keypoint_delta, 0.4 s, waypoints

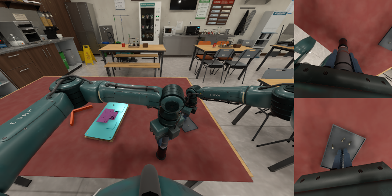R 246 498 425, 1 100 0, 60 -1 80, 6. L 68 372 208, 0 100 0, 88 0 48, 36. Base. Camera 514, 0 61 79, 100 0 0

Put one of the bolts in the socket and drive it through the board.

R500500500494500492506500508 L500500500468500483532500518 B500500500
